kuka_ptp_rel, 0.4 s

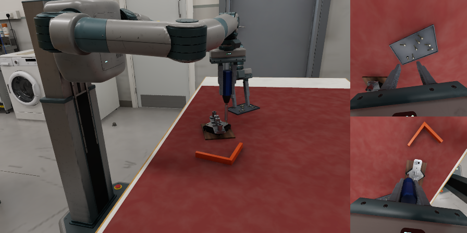R joints 85 9 -85 92 -95 94 -25, 577 61 175, 0 0 -100, -95 -30 0, 34. L joints 62 54 -73 101 78 -67 -17, 627 274 46, 17 -30 -94, 87 49 0, 56. Torso joints 690. Base. Camera 672 -957 488, -28 88 -38, 96 27 -6

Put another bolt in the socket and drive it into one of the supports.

R: PTP_REL {A1 -0.01, A2 -0.24, A3 -0.04, A4 -0.86, A5 -0.09, A6 -0.09, A7 -0.62}
R: GRIP(24.2)
L: PTP_REL {A1 -0.01, A2 0.04, A3 0.00, A4 0.08, A5 -0.02, A6 0.02, A7 0.04}
